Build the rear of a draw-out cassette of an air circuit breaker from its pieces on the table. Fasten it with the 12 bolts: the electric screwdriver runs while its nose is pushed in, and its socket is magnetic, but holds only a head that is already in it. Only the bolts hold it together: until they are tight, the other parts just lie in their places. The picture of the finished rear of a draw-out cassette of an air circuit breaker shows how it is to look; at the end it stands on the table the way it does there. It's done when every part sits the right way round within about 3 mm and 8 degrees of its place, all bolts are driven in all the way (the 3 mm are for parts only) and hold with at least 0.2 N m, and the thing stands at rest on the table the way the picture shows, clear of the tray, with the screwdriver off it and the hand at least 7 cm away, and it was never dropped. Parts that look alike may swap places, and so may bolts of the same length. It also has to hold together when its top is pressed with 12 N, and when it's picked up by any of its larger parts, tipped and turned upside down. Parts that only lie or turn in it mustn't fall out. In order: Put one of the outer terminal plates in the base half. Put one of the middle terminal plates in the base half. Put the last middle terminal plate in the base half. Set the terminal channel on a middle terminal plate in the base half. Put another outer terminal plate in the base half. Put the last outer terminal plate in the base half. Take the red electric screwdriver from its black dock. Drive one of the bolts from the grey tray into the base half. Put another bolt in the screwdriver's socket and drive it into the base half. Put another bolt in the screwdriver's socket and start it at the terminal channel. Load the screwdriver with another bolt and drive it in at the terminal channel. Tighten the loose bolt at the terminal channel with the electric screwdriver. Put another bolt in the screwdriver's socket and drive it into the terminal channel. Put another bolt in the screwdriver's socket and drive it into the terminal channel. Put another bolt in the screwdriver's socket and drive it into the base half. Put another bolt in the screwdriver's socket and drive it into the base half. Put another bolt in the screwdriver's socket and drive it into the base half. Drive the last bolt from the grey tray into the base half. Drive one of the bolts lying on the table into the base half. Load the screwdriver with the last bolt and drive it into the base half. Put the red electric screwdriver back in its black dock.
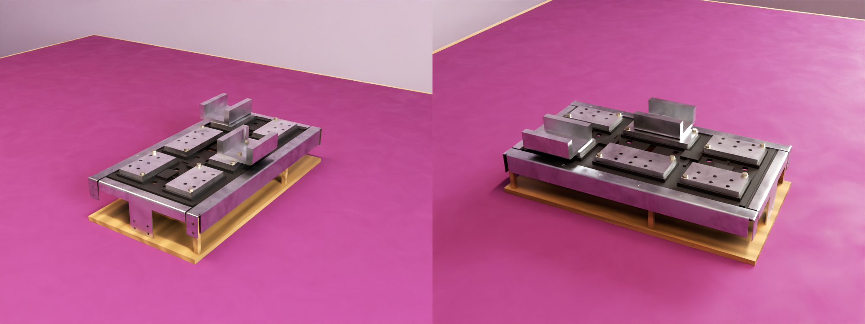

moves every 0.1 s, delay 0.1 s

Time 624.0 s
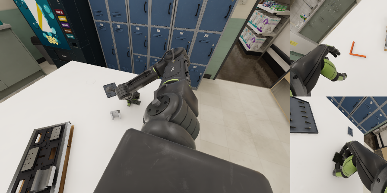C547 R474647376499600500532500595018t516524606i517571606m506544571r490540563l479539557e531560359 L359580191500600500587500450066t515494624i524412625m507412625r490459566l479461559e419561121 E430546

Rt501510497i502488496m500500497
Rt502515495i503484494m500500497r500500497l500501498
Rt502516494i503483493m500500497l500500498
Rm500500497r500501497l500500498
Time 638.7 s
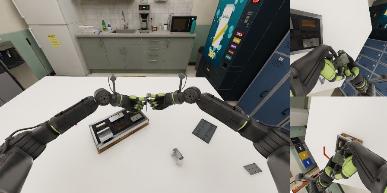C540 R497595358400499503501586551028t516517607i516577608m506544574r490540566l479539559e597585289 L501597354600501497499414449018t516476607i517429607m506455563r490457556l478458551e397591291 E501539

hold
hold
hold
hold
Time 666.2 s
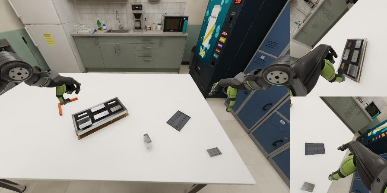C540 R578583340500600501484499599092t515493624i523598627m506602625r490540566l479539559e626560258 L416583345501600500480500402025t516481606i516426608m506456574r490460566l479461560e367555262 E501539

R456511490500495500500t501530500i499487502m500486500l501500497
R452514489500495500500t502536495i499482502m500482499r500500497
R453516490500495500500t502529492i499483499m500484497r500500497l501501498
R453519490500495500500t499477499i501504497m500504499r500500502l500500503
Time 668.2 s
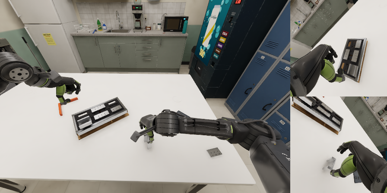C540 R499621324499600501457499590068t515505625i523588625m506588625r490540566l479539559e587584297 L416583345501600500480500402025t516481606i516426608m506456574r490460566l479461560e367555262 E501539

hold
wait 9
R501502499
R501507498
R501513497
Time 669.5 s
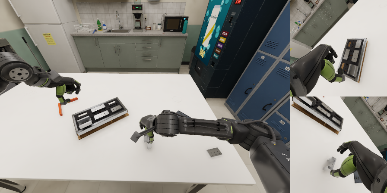C540 R499622324499600501457499590068t515505625i523588625m506588625r490540566l479539559e587584297 L416583345501600500480500402025t516481606i516426608m506456574r490460566l479461560e367555262 E501539

R502518497500500499500
R502519498
R501517499
R500513498
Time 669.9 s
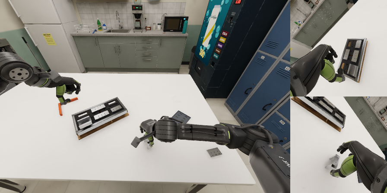C540 R499630323500600501457500590068t515505625i523588625m506588625r490540566l479539559e587588296 L416583345501600500480500402025t516481606i516426608m506456574r490460566l479461560e367555262 E501539

R501509499
R501504499e501499501
R501501499
hold
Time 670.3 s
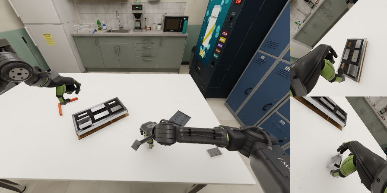C540 R499633323500600501457499590068t515505625i523588625m506588625r490540566l479539559e587589295 L416583345501600500480500402025t516481606i516426608m506456574r490460566l479461560e367555262 E501539

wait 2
Rt500503500i500496500m500496500
Rt500504500i500495500m500495500
Rt500504500i500495500m500495500
Rt500504500i500495500m500495500
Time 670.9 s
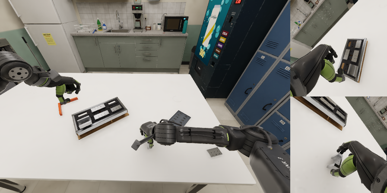C540 R499633323500600501457500590063t515507625i523585625m506585625r490540566l479539559e587589295 L416583345501600500480500402025t516481606i516426608m506456574r490460566l479461560e367555262 E501539

Rt500504500
Rt500504500
Rt500505500i500498500m500498500
Rt501513499i500494500m500494499r500501498l500500498
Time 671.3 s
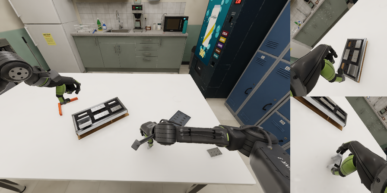C540 R499633323500600501457499590054t515512625i523581625m506581625r490540566l479539559e587589295 L416583345501600500480500402025t516481606i516426608m506456574r490460566l479461560e368555262 E501539

Rt501518497i499491499m500491498r500500497l500500497
Rt502523495i499487498m500488497
Rt502529492i499487497m499483495r500500497l501500497
Ri499489498r500500497
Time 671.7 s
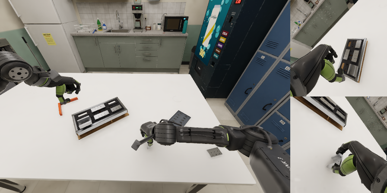C540 R499633323500600501457500590044t516519624i523575625m506580625r490540563l479539557e587589295 L416583345501600500480500402025t516481606i516426608m506456574r490460566l479461560e367555262 E501539

Rt501532490i499483496m500477494l501501498
Ri499482496r500500497l500500498
Rl500500498
Rt501533490r500501497l500500498
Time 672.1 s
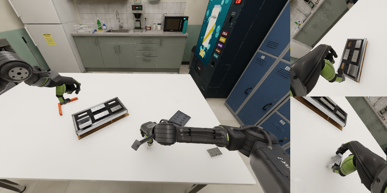C540 R499633323500600501457499590043t516518624i524574625m507579625r490540560l479540554e587589295 L416583345501600500480500402025t516481606i516426608m506456574r490460566l479461560e367555262 E501539

Ri498484497l500501498
Rr500501498
Rr500501499l500501499
Rr500501499l500501499 Lt500501504i500497505m500500503
Ri498485496 Lt502508512i501488514m499497520
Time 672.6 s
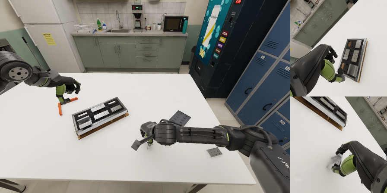C540 R499633323500600501457499590043t516518624i524573625m507579625r490541557l479541552e587589295 L416583345501600500480500402025t516481606i516426608m506456574r490460566l479461560e368555262 E501539

Rr499501499 Lt502519517i501477516m498475542
Rr499501499 Lt498527513i506477511m499451546
Lt498522506i506483503m501442530
Lt498514500i506492500m502463510
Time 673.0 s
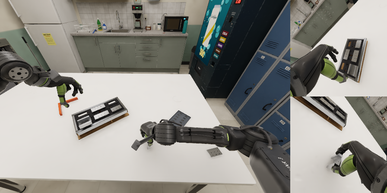C540 R499633323500600501457499590043t516518624i524573625m507579625r490542556l478541551e587589295 L416583345501600500480500402076t517503624i519400625m504425622r490460566l479461560e368555262 E501539

Rr500501500 Li503496500m501480501
Lm500493500
Lm500495500
hold
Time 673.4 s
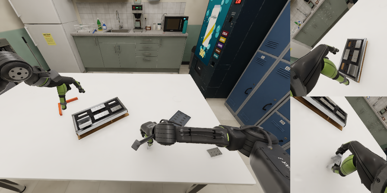C540 R499633323500600501457499590043t516518624i524573625m507579625r490543556l478541551e587589295 L416583345501600500480500402096t516512623i524396625m506395626r490460566l479461560e368555262 E501539

hold
Lt499498501i500501500m500502500
L502498499t499495501i500502500
R501498499 L504498499500500499500t500487503i500505501m500507500r500500497l500499498
R501497499 L511496500500499496500t500473504i500511502m500514500l501500497
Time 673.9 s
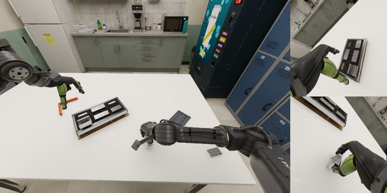C540 R499633323500600501457499590043t516518624i524573625m507579625r490543556l478541551e587589295 L416583345501600500480500402096t515509624i523401626m506395626r490460566l479461560e368555262 E501539

R501494500 L520494502500498493500t501464503i499515502m500519500r500500497l501500497
R502486503500502503500 L531493503500498489500t501465499i499515500m500518499r500500497l501500497
R504476507500504506500 L540493504499497486500t502471495i499512498m500515499r500500497
R506467513499507512500 L545495504499497485500t499520498i502498497m500500501r500500502l500500502
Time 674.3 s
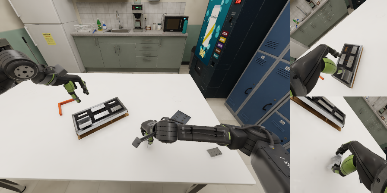C540 R500631324499600501458499591043t516518624i524573625m507579625r490543556l478541551e588588295 L424581346511599500483502402044t516476627i522419629m506414625r490460563l479461556e369555265 E501539

R508460520499510517500t501534490 L547499504499497484500t499518499i502499497m500503501r500500505
R511457525498512521500 L547502504499497485500t499529499i502487498m500491500r500499504
R512457528497513523500e521492489 L547504504499497485500t500501498i500503499m500505499r500500502l500500502e510503518
R512459531496513524500 L547506504499497486500t500508499i500492499m500494499
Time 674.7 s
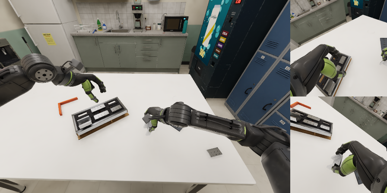C540 R502612333472596500475492596043t516518624i524573625m507579625r490543556l478541551e595585292 L447581348536593498488503401058t515489625i524417626m506416626r490460566l479461558e372556273 E501539

R511461533495513525500 L547507504499497486500i500496500
R508467531494512525500 L546508504499497486500i500493500
R504474526493511523500 L545509504498497486500
R501482518495508517500 L545511503498497486500
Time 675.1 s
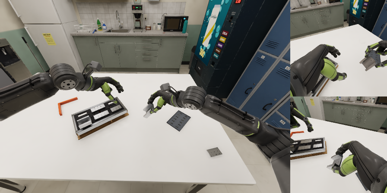C540 R505597347439579501495495600043t515518624i524573625m507579625r490543556l478541551e600583288 L468584350554584498493502400066t515494624i524412626m506412625r490460566l479461559e378559281 E501539

R499490510497505510500 L543513502498498486500
R498495504499503505500 L536512501499498489500e515513515
R499497501 L528510501499498492500
R500498499500500501500 L517505500500499495500
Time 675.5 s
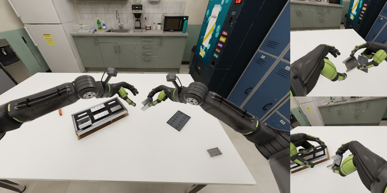C540 R504593352429570502503499600043t515518624i524573625m507579625r490543556l478541551e599585287 L485589351569573498497500400067t515494624i524412626m506412625r490460566l479461559e385566289 E501539

L508502499
hold
hold
hold
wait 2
